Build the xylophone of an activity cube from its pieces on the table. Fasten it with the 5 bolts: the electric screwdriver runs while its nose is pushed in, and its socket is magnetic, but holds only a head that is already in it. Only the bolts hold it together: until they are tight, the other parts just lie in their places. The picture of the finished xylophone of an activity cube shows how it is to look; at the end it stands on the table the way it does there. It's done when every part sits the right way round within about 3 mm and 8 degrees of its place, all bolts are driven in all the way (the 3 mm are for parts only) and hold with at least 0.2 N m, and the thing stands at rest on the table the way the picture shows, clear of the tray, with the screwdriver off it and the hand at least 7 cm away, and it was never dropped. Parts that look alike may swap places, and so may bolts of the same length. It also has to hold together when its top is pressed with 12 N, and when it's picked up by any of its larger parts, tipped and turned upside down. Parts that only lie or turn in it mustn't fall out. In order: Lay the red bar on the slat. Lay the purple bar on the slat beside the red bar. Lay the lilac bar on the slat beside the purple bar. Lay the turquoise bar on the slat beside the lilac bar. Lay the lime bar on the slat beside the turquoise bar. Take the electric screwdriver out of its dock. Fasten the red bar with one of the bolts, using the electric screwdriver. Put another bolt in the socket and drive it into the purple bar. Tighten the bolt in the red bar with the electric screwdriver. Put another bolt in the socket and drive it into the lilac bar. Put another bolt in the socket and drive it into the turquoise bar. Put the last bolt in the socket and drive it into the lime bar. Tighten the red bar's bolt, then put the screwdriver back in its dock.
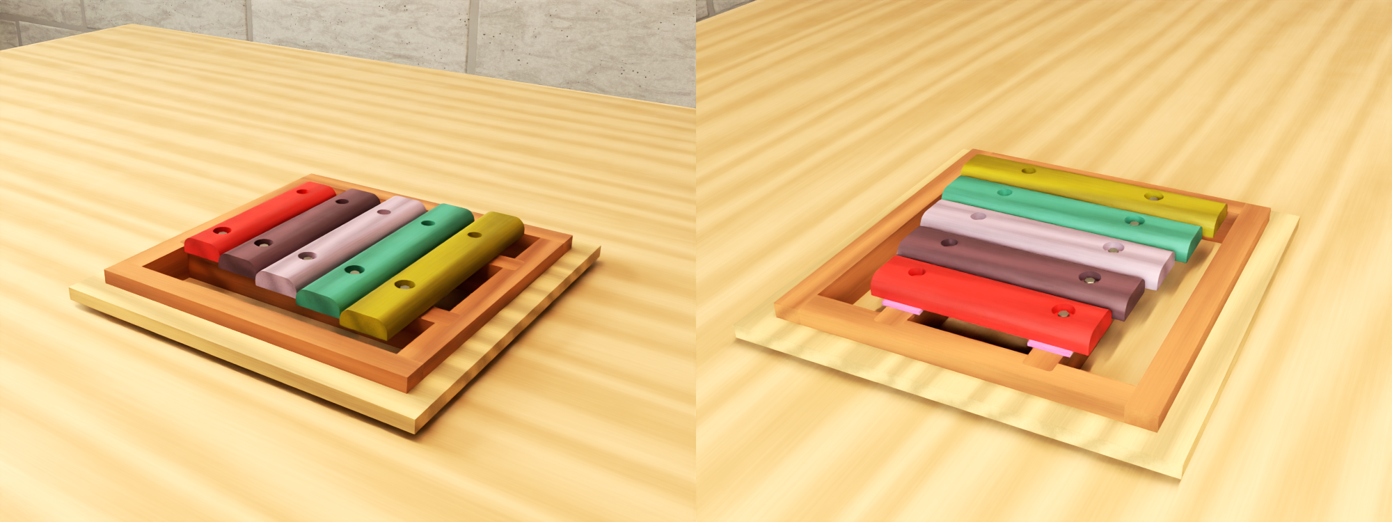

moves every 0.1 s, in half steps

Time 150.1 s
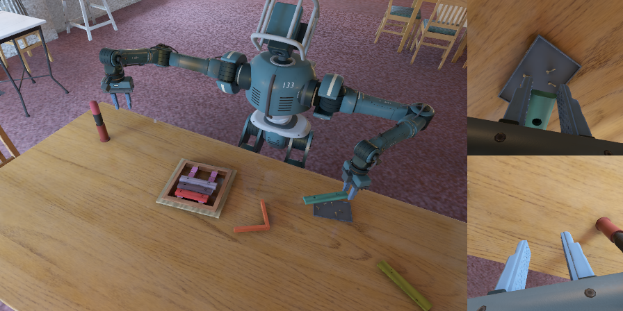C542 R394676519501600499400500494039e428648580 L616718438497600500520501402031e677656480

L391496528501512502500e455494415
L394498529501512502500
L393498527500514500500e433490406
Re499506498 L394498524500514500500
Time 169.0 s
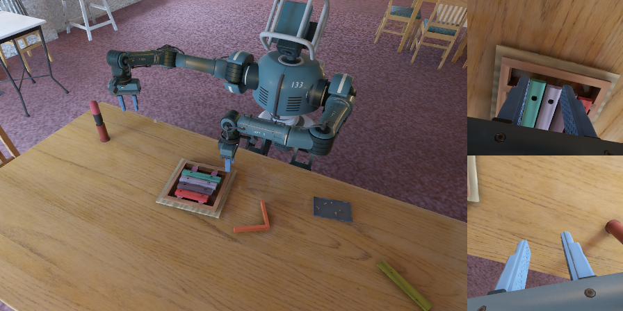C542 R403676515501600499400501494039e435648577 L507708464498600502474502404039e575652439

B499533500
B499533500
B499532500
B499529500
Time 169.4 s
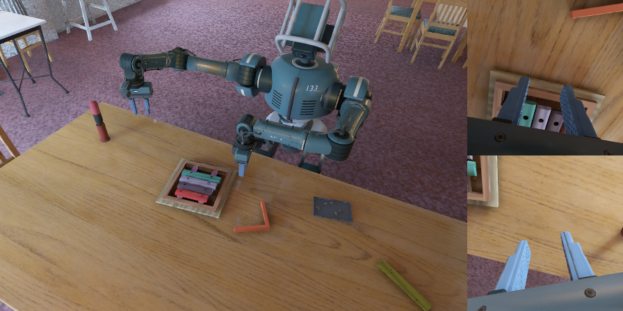C542 R416676509501600499400501494039e448648571 L519708458497600502474502404039e588652433

B499524500
B499518500
B500511500
hold
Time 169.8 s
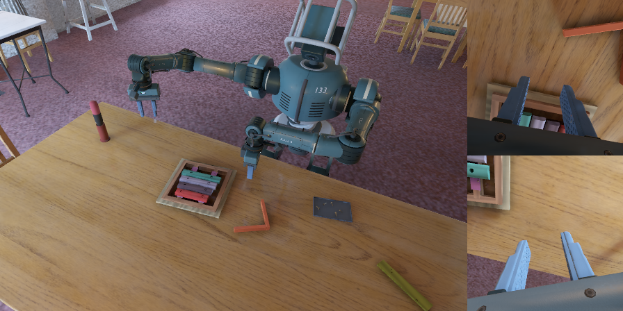C542 R422676506500600499400500493039e456648567 L526708455497600502474502404039e596652430

hold
hold
hold
hold
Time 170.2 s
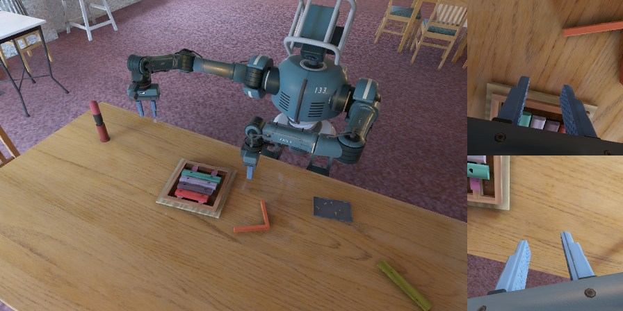C542 R421676506501600499400501494039e456648567 L525708455497600502474502404039e596652430

hold
hold
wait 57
L502500499500500500507
L512502492
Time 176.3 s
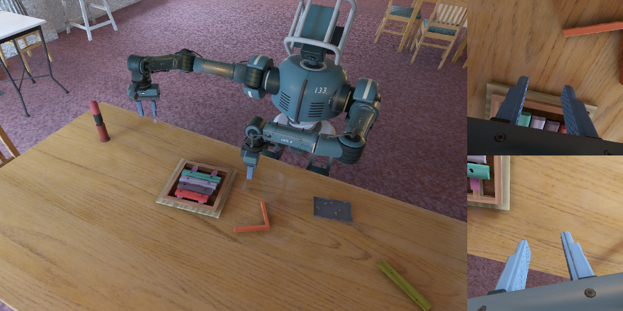C542 R421676506501600499400501494039e456648567 L526708455497600502474502404045e596652430

L526502480500498500500
L543504465500490500500
L555506454500482500500
L573508445500468500500
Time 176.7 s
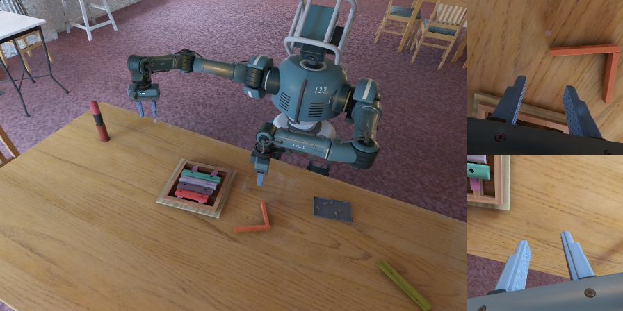C542 R421676506501600499400501494039e456648567 L536709447497600502483501401046e605653425

L584510440500454500500
L589510433500446500500e598500478
L589510431501446497500
L589510431501444497500
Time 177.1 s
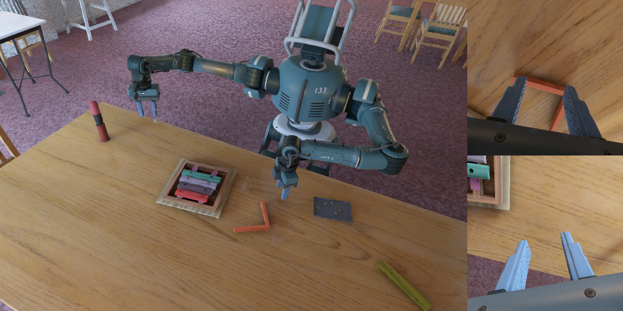C542 R421676506501600499400501494039e456648567 L554711433497600501522502402046e626654420

L588514434500444500500
L589512431500444500500e594502505
Re500500500 L589510431500444500500
L589508433499444498500e583498514
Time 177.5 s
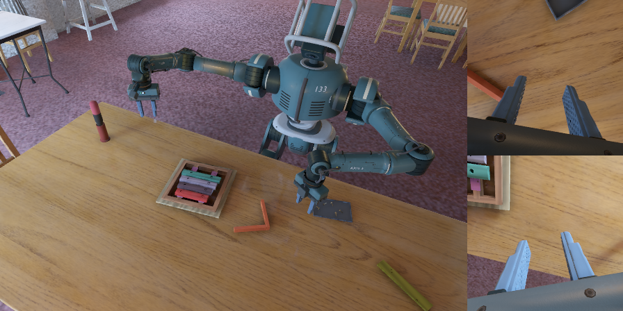C542 R422676506501600499400501494039e456647568 L573714419496600500560502420046e646655421

Re499508498 L589508433501444497500
L588504429500444500500
L589512431500444500500e567502522
L589508431499444498500
